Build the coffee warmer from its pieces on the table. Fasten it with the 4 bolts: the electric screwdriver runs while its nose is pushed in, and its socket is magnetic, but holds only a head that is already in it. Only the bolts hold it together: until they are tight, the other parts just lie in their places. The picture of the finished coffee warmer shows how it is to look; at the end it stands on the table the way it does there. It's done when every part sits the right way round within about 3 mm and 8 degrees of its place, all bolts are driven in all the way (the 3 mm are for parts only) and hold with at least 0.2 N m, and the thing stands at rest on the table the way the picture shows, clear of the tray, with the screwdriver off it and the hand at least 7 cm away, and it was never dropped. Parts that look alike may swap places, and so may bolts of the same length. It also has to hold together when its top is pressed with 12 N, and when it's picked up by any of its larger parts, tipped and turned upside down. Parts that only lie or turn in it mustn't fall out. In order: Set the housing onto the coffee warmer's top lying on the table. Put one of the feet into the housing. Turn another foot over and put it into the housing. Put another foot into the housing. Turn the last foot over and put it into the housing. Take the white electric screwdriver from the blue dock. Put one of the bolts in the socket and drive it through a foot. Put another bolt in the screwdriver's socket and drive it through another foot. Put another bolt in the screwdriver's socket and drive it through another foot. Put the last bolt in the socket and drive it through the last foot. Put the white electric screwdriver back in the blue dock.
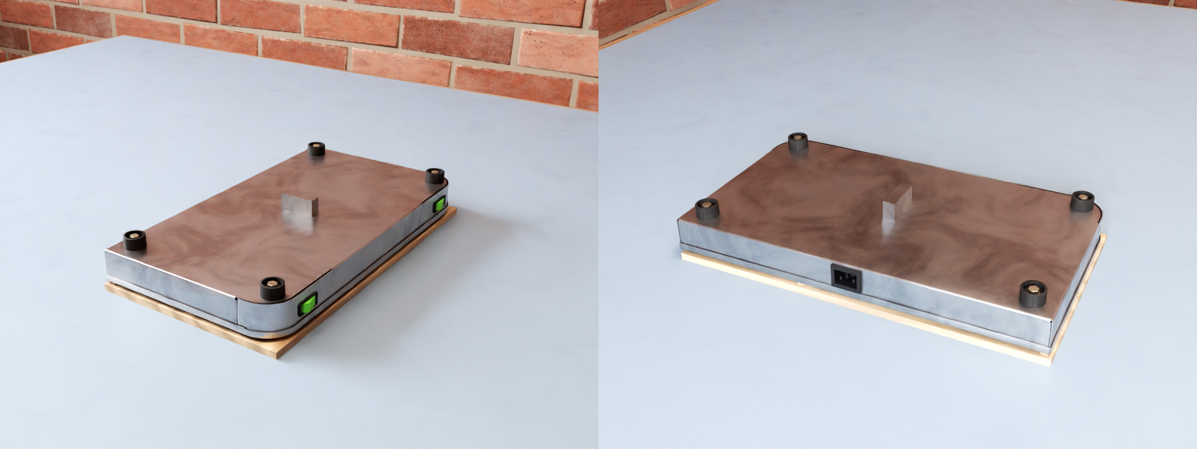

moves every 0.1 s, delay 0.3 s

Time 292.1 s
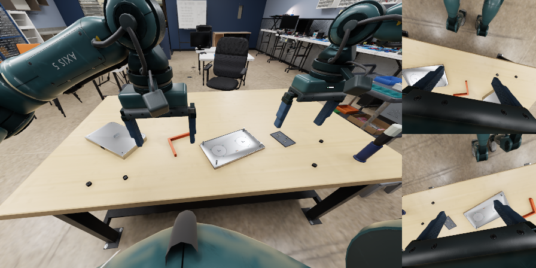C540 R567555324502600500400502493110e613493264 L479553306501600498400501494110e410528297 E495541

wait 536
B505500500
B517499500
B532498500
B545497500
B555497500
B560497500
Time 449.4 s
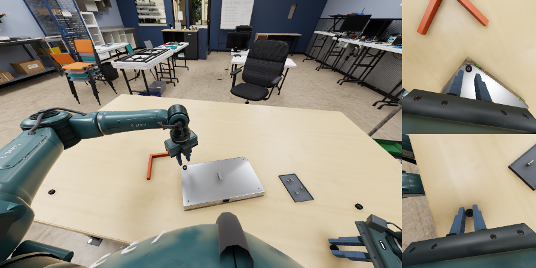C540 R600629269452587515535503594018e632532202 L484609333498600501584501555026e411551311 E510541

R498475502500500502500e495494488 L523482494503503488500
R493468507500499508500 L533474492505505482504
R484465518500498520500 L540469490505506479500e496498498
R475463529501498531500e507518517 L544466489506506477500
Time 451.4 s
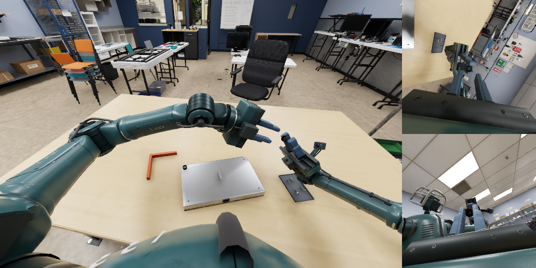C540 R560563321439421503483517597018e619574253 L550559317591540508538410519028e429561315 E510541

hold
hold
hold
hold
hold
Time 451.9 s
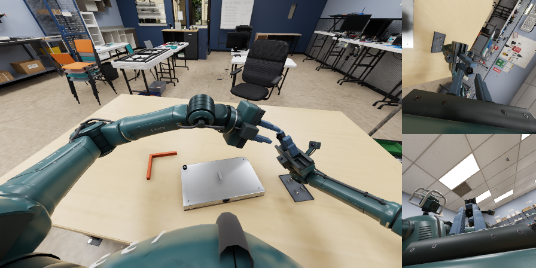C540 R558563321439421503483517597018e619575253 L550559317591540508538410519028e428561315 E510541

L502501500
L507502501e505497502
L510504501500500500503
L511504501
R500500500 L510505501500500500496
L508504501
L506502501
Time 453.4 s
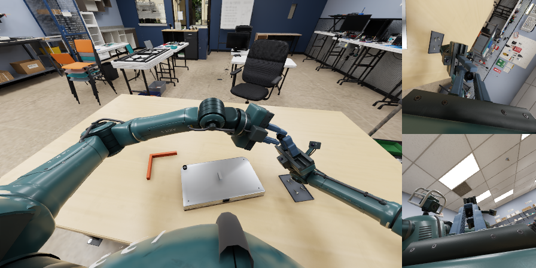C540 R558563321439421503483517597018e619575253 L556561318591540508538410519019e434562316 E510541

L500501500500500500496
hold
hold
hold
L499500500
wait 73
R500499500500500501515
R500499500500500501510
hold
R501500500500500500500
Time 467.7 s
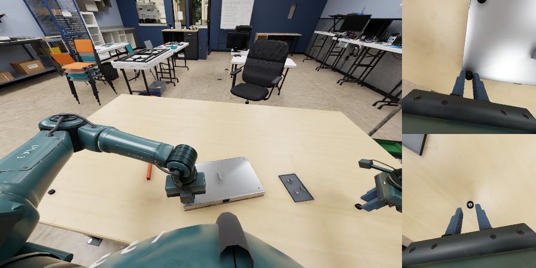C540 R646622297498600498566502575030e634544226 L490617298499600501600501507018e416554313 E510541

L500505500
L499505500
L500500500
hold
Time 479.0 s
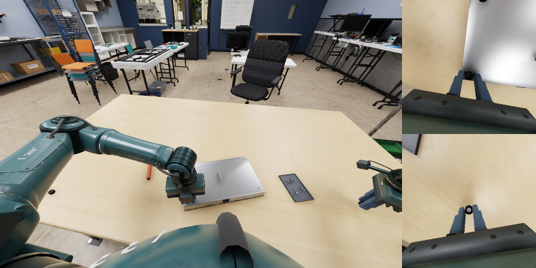C540 R646621299499600499565502576018e634544227 L490619298499600501600501507026e415555312 E510541

R450496527500485500500 L483476502501495502504
R449497527500485500500e494502533 L465485503501490504500
R449498526500485500500 L449496505501485505500e457490478
R450497526500485500500 L444501506501483506500
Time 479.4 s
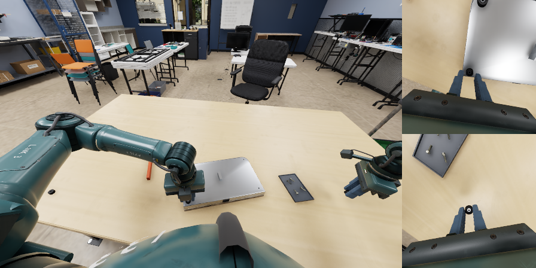C540 R628616308499600498550502586018e633545236 L488612298498600501600502509026e413551312 E510541

R450497526500485501500 L444501505501483506500
R449497526500486501500 L444502504502483507500
R448497525500486500500 L443503504502483507500e462491460
R448496525500485500500e477502539 L444503504502483506500
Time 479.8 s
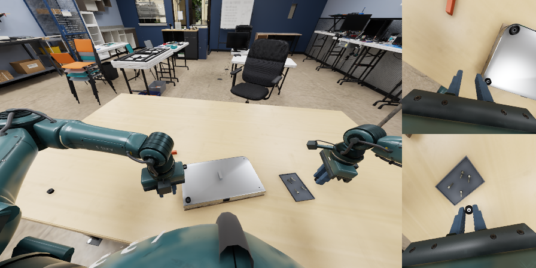C540 R606614319500600498530502595018e629545251 L468608301491600502595508530030e394546301 E510541

R449496525501485500500 L444504505503483506500
R449498525500485500500 L444504505504484506500
R450495526500485500500 L443501506504484507500
R449495527500486500500 L444501507504483507500
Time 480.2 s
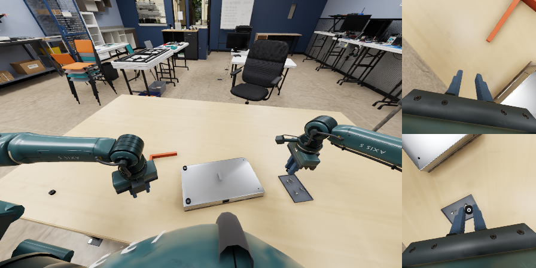C540 R581615331500600498506502600018e620548267 L442612303481598501582515555030e379545283 E510541

R452496526501486500500 L445502507505483506500
R458499523501487501500 L445503506505484506500
R469503516501490501500 L444503504505484506500
R484509508 L444502504505484506500e494497469
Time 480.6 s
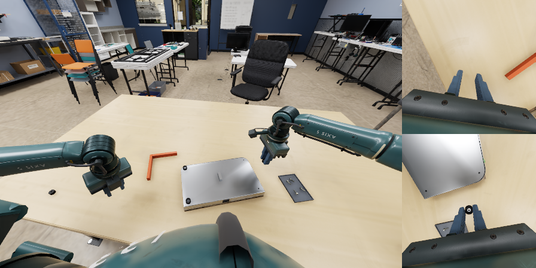C540 R560613343501600497485503599018e605549282 L418613306472596502564518575030e370542265 E510541

R495511503e494503504 L443501504505484507500
R500507500500500500500 L443501505506484507500e497498477
L443501506507484506500
L443502505507484506500
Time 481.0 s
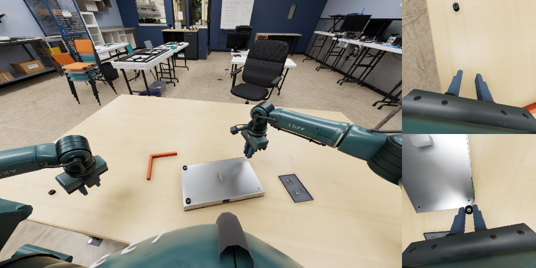C540 R551614347500600498476502597018e598550287 L397613308464593501546517587030e367539252 E510541

L444501505507484506500
L445502504507484506500e500501491
Re499498501 L449504504507486506500
R500500500 L459509503506489505500e500502501
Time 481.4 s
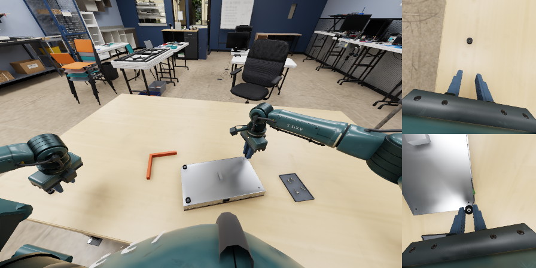C540 R551614347500600498476502597018e598549287 L370614311455589500520510597030e367537245 E510541

L473512503504493504500
L487516501502496502500
L497512500
L500507499
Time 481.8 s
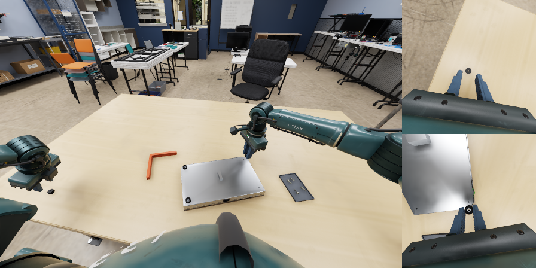C540 R551614347500600498476502597018e598549287 L352616313449586499503503600030e367536245 E510541

L501502500500501500500
hold
hold
hold
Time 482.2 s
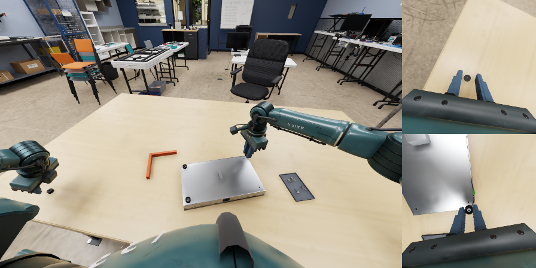C540 R551613347500600498476502597018e598548287 L351620313449586499501502600030e367537246 E510541

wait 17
R498502500
R497503500
R496504499
R496504499
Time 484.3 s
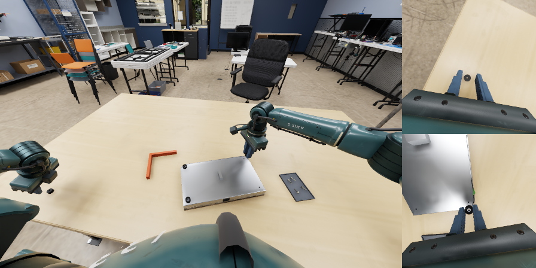C540 R551614347500600498476502597018e598548288 L351620313449586499502502600030e367537246 E510541

R496505499
R498505499
R499505500
R500505500
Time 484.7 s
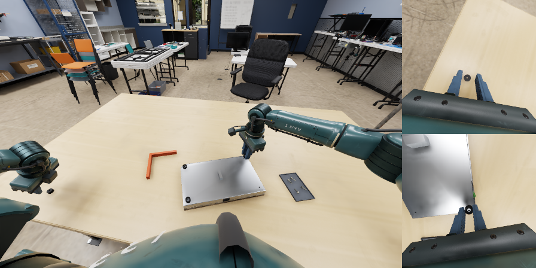C540 R549615347500600498476502597018e597549288 L351620313449586499502502600030e367537246 E510541

R501506500
R501505499
R500505500
R500505500
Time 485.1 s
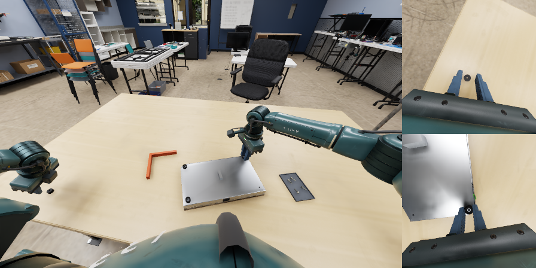C540 R549618347500600498476502597018e596551288 L351620313449586499502502600030e367537246 E510541

R500500500
hold
hold
hold
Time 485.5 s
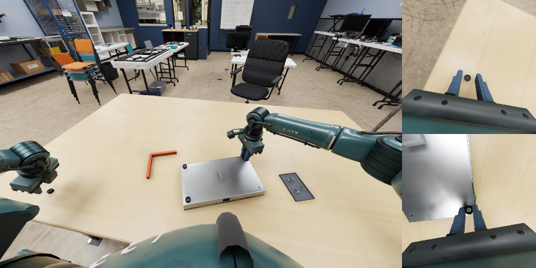C540 R549618347500600498476502597018e596551288 L351620313449586499502502600030e367537246 E510541

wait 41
L500501500
L500504500
L499508500500500500503
L499512500
L500514500500500500496
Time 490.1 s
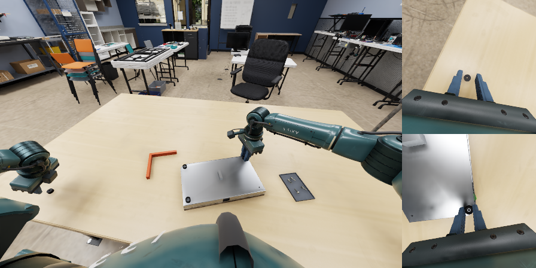C540 R549618347500600498476502597018e596551288 L351620313449586499502502600030e367537247 E510541

L500512500
L500509500500500500496
L500505500500500500497
hold
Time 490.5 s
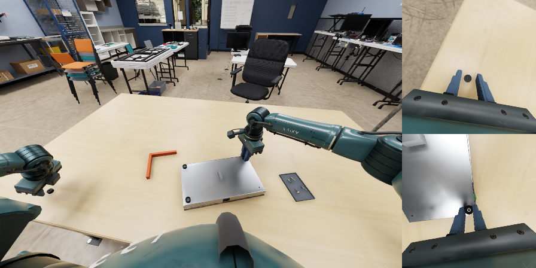C540 R549618347500600498476502597018e597551288 L351625313449586499502502600029e367538249 E510541

hold
L500499500500500500496
hold
L500500500500500500496
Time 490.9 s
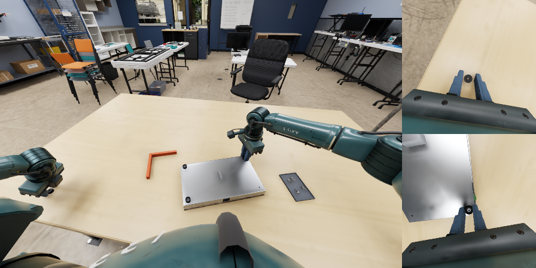C540 R549618347500600498476502597018e596551288 L351627313449586499502502600026e367538250 E510541

hold
L500500500500500500496
hold
hold
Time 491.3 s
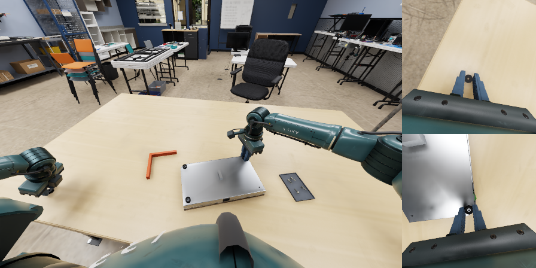C540 R549618347500600498476502597018e596551288 L351626313449586499502502600018e367538250 E510541

hold
L500500500500500500506
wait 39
R500500500500500500514 L500498500
R500500500500500500508 L500493500
L501485500
L503475500499499499500
R500498500 L509468501498497497500
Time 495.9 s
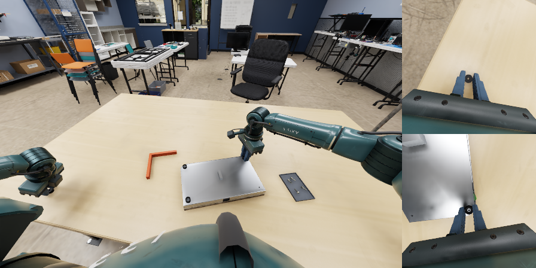C540 R549618347500600498476502597027e597551288 L351625313449586499502502600018e367538249 E510541

R500493500 L524466502493493493500
R499486500 L538467503489489489500
R497477500499500502500 L547468505487486486500
R490469498498501507500 L550469506486484485500
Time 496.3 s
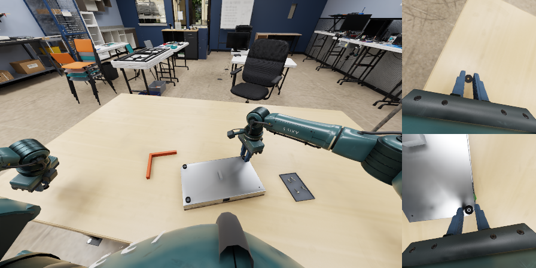C540 R549617347500600498476502597026e597550288 L356613313453588493497506600018e367536247 E510541

R476466495497501516500 L552471506485484484500
R463467492496502525500 L553472505485484484500
R456468491494503531500 L555473505485484483500
R456469491494503532500 L555474505485484483500e511501533
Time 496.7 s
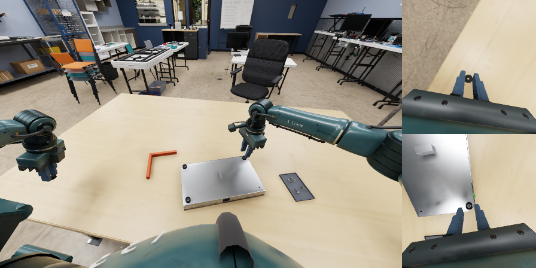C540 R544605346489599496477501597026e598547287 L376600316477592468480528594018e368539259 E510541

R458471493495502530500 L551477505485485485500e511494529
R461472493495502528504e501518496 L547479504487486486500e510491524
R461471492494503529500 L549479506487485485500
R458468491494503531500 L556472510485483483500e512495524
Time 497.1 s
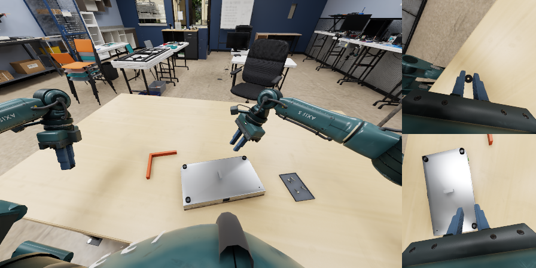C540 R529595343452587491480500598026e600552285 L395591318504586449471550582018e373541272 E510541

R457463492495503533500 L559471511484483483500
R457466491494503533500 L557476510484483483500
R459466492494503533500 L556477510484482482500
R461465493494503533503 L556476511484481482500
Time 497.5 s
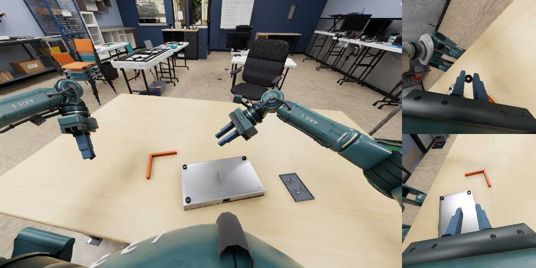C540 R512582339420558487484500599030e599562283 L416582321533570437468571562018e377539282 E510541

R463470494495502528500e479535498 L558478511484481482500e506504509
R466479494496502520496 L559482511484482481500
R473488496498501511500 L559483512484481481500
R480494497 L557484514484481482500
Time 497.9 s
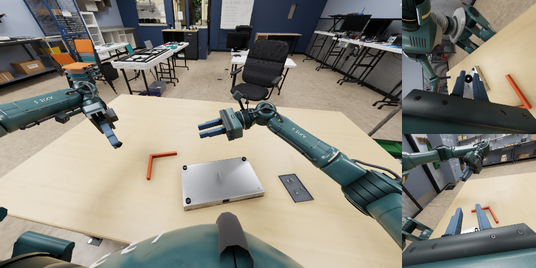C540 R495568336402514488488502599033e592577281 L439572325564543436476590536018e381541287 E510541

R489500499 L551487513486484485500
R496501500 L544492511490488489500
L533496507495493493500
R500500499500500500503 L523499503498497497500
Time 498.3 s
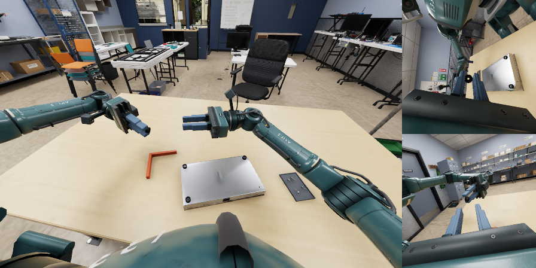C540 R485562335401500489489502599029e586578283 L463564330585509449495599509018e384543291 E510541

L513501501
R500501500500500500496
hold
hold
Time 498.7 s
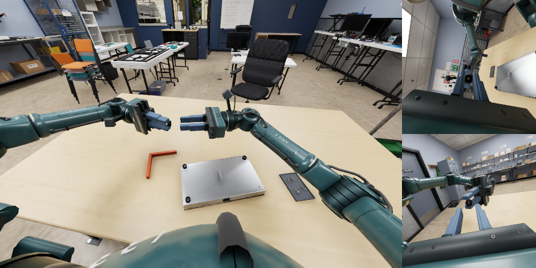C540 R484562335401500489489502599032e586578282 L476562332590498456503600501018e386545293 E510541

hold
hold
hold
hold
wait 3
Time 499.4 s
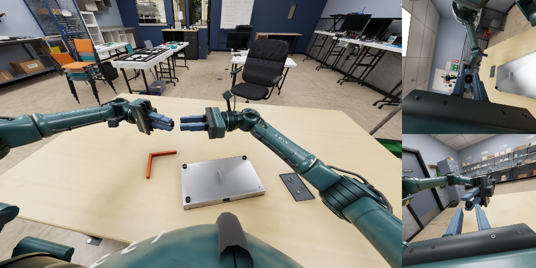C540 R484562335401500489489502599028e586578282 L476562332590498456503600502018e386545293 E510541

hold
R497499500
R493499500500500500503
R490499499
R489499499500500500497
R489499499500500500496
R491500500
R494500500
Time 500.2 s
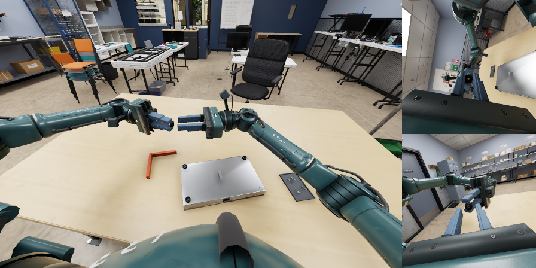C540 R481562334401500489489502599031e584578283 L476562332590498456502600502018e386545293 E510541

hold
hold
R500500500500500500496
hold
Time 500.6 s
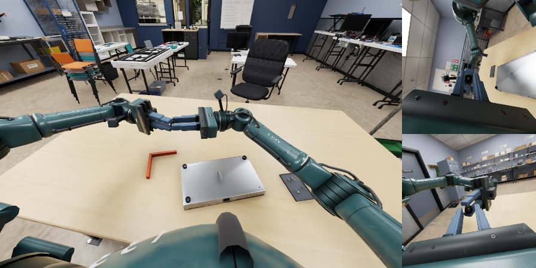C540 R478562334401500489489503599027e582578284 L476562332590498456503600502018e386545293 E510541

R500500500500500500496
R500500500500500500496
R500500500500500500496
R500500500500500500496
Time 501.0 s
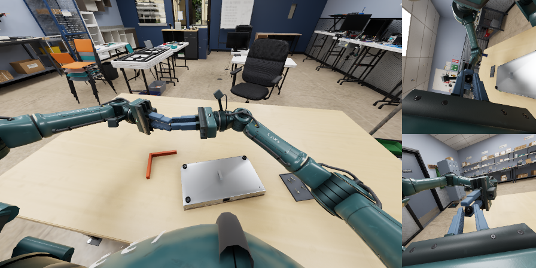C540 R478562334401500489489503599020e582578284 L476562332590498456502600502018e386545293 E510541

hold
R500500500500500500496
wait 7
L500500499500500500514
L500500499500500500510
L500500500
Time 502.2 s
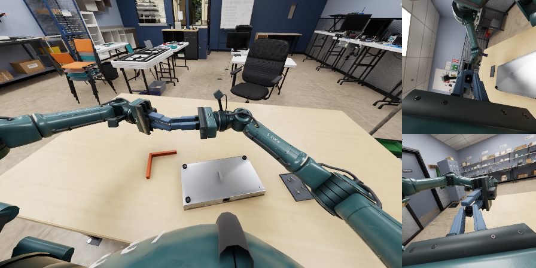C540 R478562334401500489489503599018e582578284 L476562332590498456502600502018e386545293 E510541

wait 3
L499500500
L496500500
R502500500 L490500499
R507500500 L484500499
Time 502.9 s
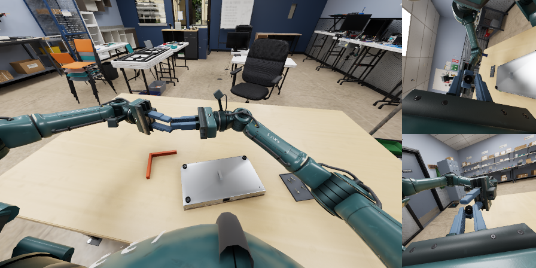C540 R478562334401500489489503599018e582578284 L476562332590498456503600502028e386545293 E510541

R515504499501500497500 L482500499
R526512496503498490500 L485500499
R534521491506496483500 L491500499
R541528488508494476500
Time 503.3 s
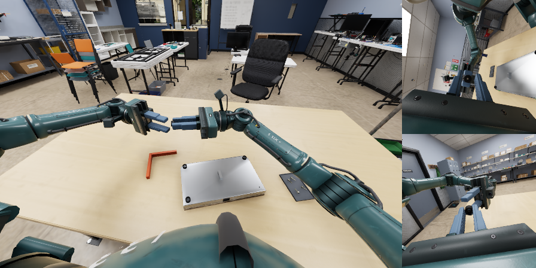C540 R481562334401502489489502599018e584578283 L470562332590498456503600502028e384545291 E510541

R545532486508493473500 L499500500
R549533486508493472500
R550534486509494472500
R549533486509494471500
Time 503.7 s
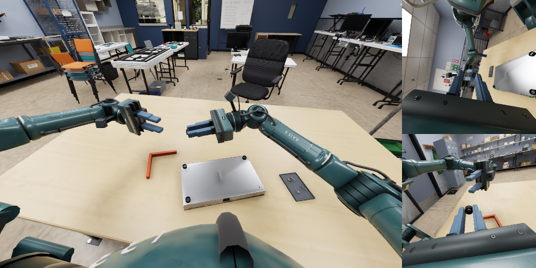C540 R497573330407533484482497598018e598569281 L468562331590498456503600502028e383544290 E510541

R548533486509493471500
R549532486508493471500
R550532486508493472500e517479490
R551530487509493472500
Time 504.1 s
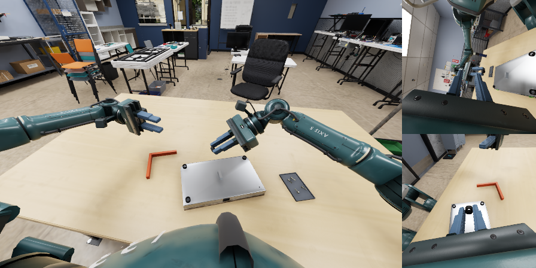C540 R515585324426565483472494596018e608559277 L468562332590498456503600502028e383544290 E510541

R551529487509493472500
R550528488509494471500
R547526489508494473500
R540524491507495477500
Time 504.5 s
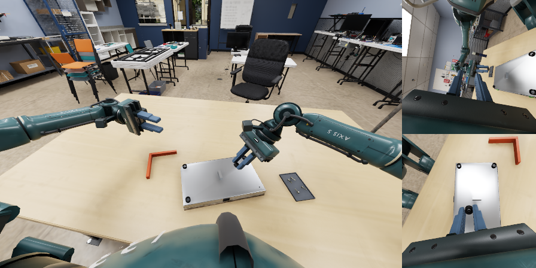C540 R539599318465593489459496591018e615551272 L468562332590498456503600502028e383544290 E510541

R530522493505496483500
R515518496503498491500
R505513499
R500507500
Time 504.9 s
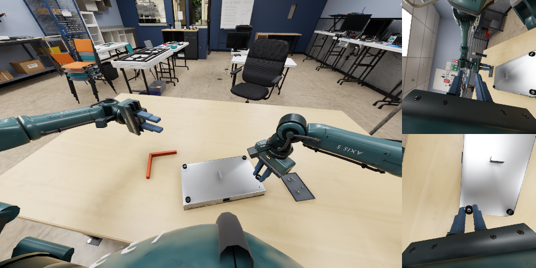C540 R554608314496600497453501588018e618550269 L468562332590498456503600502028e383544290 E510541

hold
hold
hold
hold
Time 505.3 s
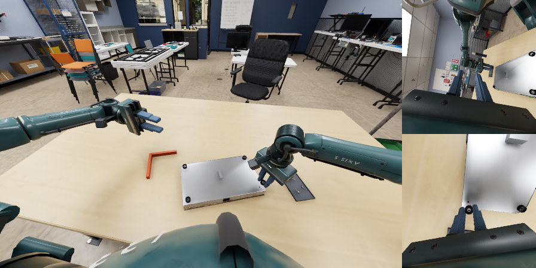C540 R557613313501600498452502588018e618551269 L468562331590498456502600502028e383544290 E510541

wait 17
R499501499
R498503499
R497504498
R497504498
R497504498
R497505498
